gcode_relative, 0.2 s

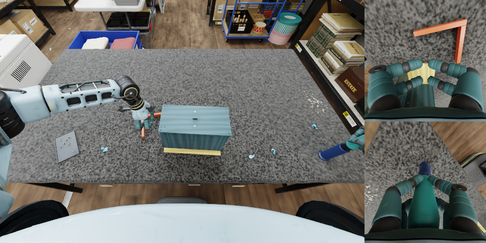R 347 -670 919, 0 1 -100, -71 70 1, 7, tips 22 -11 128, 19 12 129, -19 6 127, -19 -7 128. L 470 151 862, -1 -15 -99, 100 -5 -1, 8, tips 19 12 109, 19 -12 109, -19 -12 109, -19 12 109. Base. Head 0 58. Camera 123 -3 1435, 53 0 -85, 0 -100 0

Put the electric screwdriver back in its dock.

T1 G91 G1 X-0.9 Y-0.3 Z-3.5 A0.0 B0.0 C0.0 S0.0
T2 G91 G1 X0.0 Y0.0 Z0.0 A0.0 B0.0 C0.0 S8.2
